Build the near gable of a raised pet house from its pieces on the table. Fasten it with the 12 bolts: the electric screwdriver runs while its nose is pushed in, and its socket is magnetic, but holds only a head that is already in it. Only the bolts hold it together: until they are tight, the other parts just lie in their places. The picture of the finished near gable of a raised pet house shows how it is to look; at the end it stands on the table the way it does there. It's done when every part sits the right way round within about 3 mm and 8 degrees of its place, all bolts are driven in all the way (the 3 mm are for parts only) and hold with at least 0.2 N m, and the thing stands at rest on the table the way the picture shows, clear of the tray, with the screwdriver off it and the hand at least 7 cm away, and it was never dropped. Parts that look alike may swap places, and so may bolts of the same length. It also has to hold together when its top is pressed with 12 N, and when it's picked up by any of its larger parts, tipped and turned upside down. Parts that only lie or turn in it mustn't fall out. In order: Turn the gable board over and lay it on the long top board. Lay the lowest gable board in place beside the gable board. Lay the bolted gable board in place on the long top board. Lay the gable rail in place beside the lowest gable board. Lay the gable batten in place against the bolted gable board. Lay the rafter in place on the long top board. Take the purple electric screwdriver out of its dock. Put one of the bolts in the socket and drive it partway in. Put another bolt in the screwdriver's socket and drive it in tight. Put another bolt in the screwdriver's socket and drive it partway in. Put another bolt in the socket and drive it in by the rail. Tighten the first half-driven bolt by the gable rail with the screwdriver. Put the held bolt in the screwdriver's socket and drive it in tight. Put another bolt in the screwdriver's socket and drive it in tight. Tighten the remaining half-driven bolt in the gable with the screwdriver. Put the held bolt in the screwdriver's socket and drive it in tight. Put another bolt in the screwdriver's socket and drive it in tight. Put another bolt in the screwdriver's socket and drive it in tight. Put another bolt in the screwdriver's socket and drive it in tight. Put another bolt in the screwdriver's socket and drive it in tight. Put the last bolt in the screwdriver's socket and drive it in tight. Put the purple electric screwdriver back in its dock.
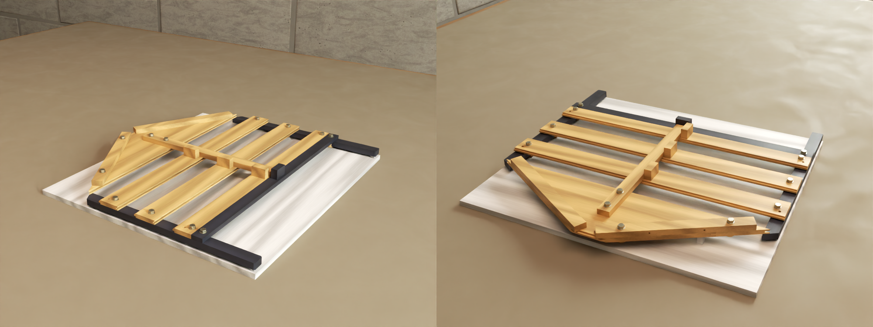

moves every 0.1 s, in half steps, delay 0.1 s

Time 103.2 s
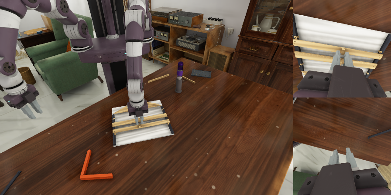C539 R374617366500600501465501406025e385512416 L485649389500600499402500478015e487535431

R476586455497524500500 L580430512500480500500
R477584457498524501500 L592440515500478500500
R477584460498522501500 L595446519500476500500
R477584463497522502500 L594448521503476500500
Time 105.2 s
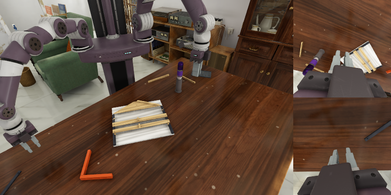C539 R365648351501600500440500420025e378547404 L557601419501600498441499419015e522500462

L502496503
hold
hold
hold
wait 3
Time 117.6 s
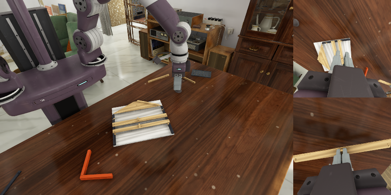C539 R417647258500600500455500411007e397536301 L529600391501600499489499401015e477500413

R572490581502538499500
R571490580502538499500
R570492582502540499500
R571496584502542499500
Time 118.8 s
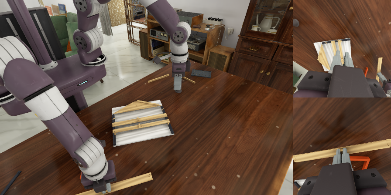C539 R461646310499600500402499480007e426533332 L529601392501600499489499401015e477500413

R550502582499536498500
R537504562500528497500
R521504541502518499500
R513500523502510499500
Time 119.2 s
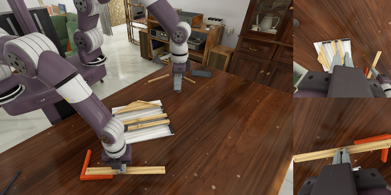C539 R471647325499600500400499504007e431535341 L529601392501600499489499401015e477500413

R506500511
R501500504
R500500503
hold
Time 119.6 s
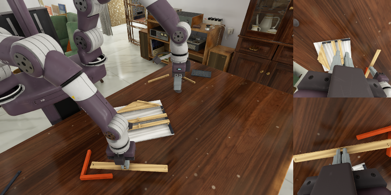C539 R472647328500600500400500507007e431535342 L529600392501600499488499401015e477500413

hold
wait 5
B499501501
B494505505
B484512512
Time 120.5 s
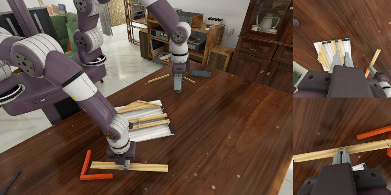C539 R473647328500600500400500506007e432535344 L529601392501600499489499401015e477500414

B473520520
B464527528
B457532533
B452535537
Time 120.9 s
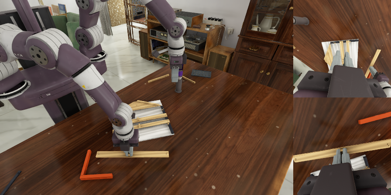C539 R476647350500600500400500500007e434535366 L528600418502600499496499400015e473500440

B449537539
B449537539
B453535537
B458531533
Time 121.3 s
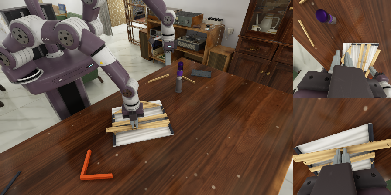C539 R478647387500600500401500488007e435535397 L522601461501600499507499400015e466500475

B465526527
B474520520
B485512512
hold
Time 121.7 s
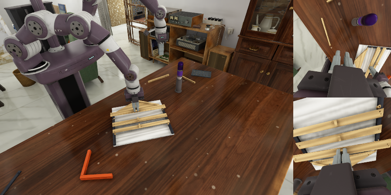C539 R478647411500600500402500481007e434535415 L516600488502600499514499401015e460500494

hold
hold
hold
hold
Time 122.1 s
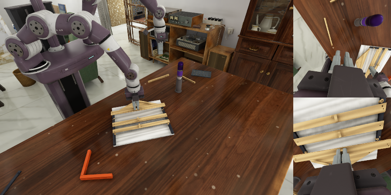C539 R478648411499600501402500481007e434535415 L516601487501600499514499401015e460500495

hold
hold
hold
hold
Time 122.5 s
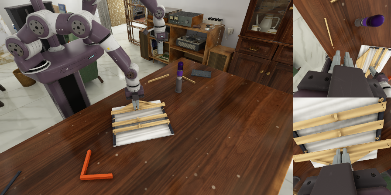C539 R478647412500600500402500481007e434535415 L516600488502600499515499401015e460500495

hold
hold
hold
hold
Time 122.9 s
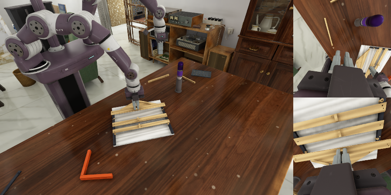C539 R478647412500600500402500481007e434535415 L516601488502600499514499401015e460500495

hold
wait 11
R497508500
R497522502
R498524504
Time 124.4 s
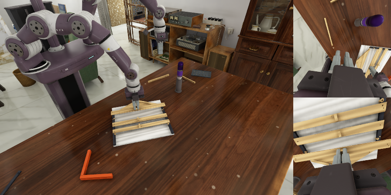C539 R478649412499600500402499481007e435537415 L516600488502600499514499401015e460500495

R497518502
R498512501
R498508501
R497506500
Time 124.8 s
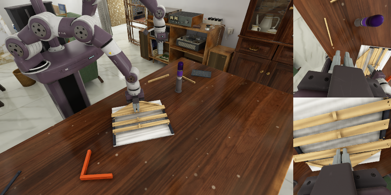C539 R478653412500600500402500481007e435540416 L516601488502600499514499401015e460500495

hold
hold
hold
hold
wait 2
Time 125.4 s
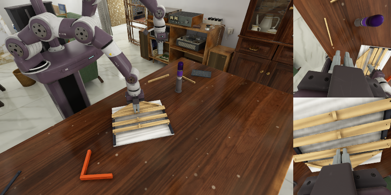C539 R478654412500600500402500481007e436541415 L516601488502600499514499401015e460500495

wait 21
R497502500
R496512498
R495518496500498497500
R496514498
R497510500
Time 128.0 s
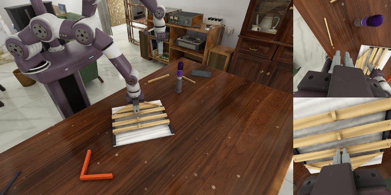C539 R477657412500600500402500480007e436543415 L516601488502600499514499401015e460500495

R497508500
R499506498500500500500
R499504498
hold
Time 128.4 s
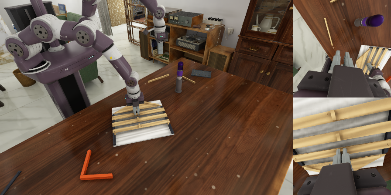C539 R477658412500600500402500480007e436544415 L516600488502600499514499401015e460500495

hold
hold
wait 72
R497504500500500500515
R497504500500500500508
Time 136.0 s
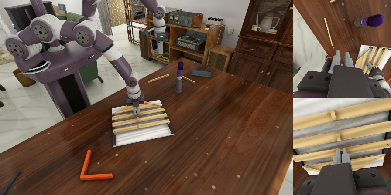C539 R477658412500600500402500480007e436545415 L516600488502600499514499401015e460500495

hold
hold
R496482498
R495456496
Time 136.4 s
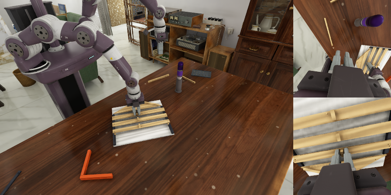C539 R477658412500600500402500480015e436544415 L516601488502600499514499401015e460500495

R487442477500496500520
R471450442500488500500
R457464417500484500500
R449480406501482502500
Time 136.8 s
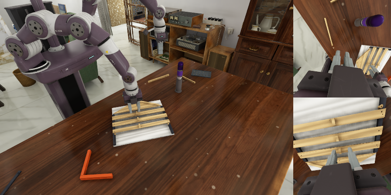C539 R474648404501600500403501474035e432533408 L516601488501600499514499401015e460500495

R440490408501480502500
R433494412498478501500
R430496418498478501500
R427494420498478501500
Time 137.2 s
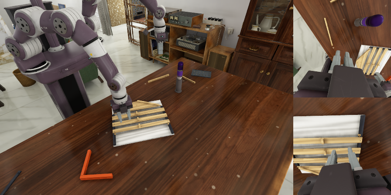C539 R461646385501600501408501460035e426528395 L516600488501600499514499401015e460500495

R424496420498478501500
R421496417498478501500
R423498415498478501500
R427500417500476503500
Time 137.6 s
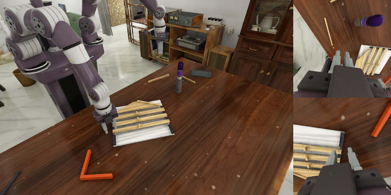C539 R445645368501600501416501446035e417525383 L516600488501600499514499401015e460500495

R427500417500476503500
R426498416498476501500
R424498420498476501500
R421500422498476501500
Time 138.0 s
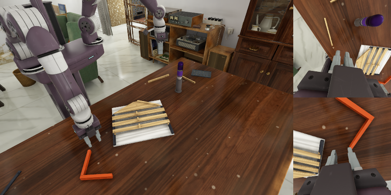C539 R430645350500600501427501432035e406525370 L516600488502600499514499401015e460500495

R419500426498476501500
R417498430498476501500
R415498431498478501500
R412500431498478501500
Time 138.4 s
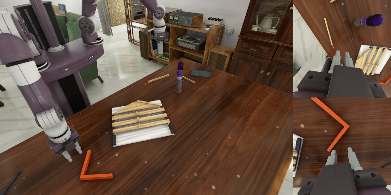C539 R413645335501600501440501420035e394526361 L516600488502600499514499401015e460500495

R411502432498478501500
R411500432498478501500
R411500432498478501500
R412502437500478503500
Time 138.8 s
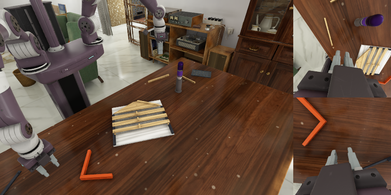C539 R394645321501600501454501411035e380528353 L516600488502600499514499401015e460500495

R412504437498480501500
R407506437498480501500
R404504440498480501500
R404502443498482501500
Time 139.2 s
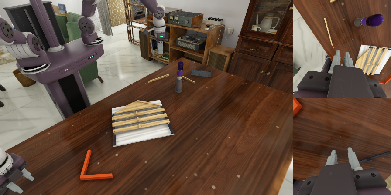C539 R375647308501600501468501405035e367534347 L516600488502600499514499401015e460500495

R404502447498482501500
R404502453498482501500
R417502463498484501500
R439502476498490501500
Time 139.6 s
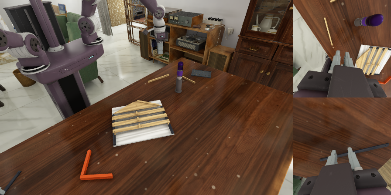C539 R355647297501600501481502402035e355541345 L516600488502600499514499401015e461500495

R463500488498494501500
R481498495
R490496497498498501500
R494496499
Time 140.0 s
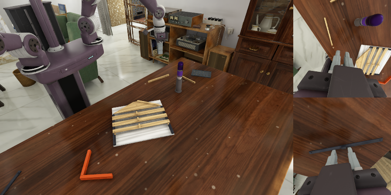C539 R348648294501600501485501401035e352543344 L516600488502600499514499401015e461500495

hold
hold
hold
hold
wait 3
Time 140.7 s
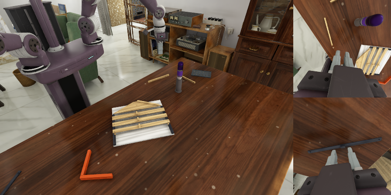C539 R348648294500600501485501401035e352543344 L516600488502600499514499401015e461500495

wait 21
R500504503
R500522500500498500500
R500538500
R499550498
R497550500497498500500
